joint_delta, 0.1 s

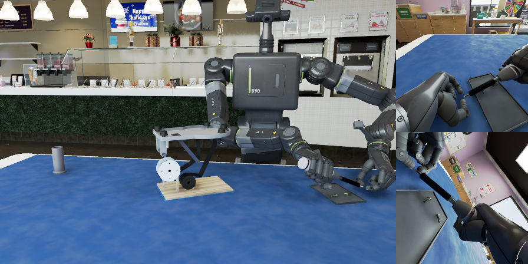R joints 45 -5 -64 72 -23 -48 36, 586 152 35, 62 -5 -78, 64 61 47, 0, tips 36 63 103, 20 35 71, 6 34 71, -9 30 66, -21 28 66. L joints 27 66 -46 106 38 -32 81, 497 297 13, 21 -53 -82, -93 -36 0, 6, tips 18 -31 107, 18 -61 108, 7 -44 68, -10 -40 60, -22 -41 54. Torso joints 254. Base. Camera 1491 -43 381, -97 -17 -20, -18 98 -1

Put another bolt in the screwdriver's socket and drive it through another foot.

R503502499503508496498500t499502499i502509483m500509485r498515489l499512480 L499500500499500501500496t500497500i500501500m499500504r500499504l501502504 B500500500
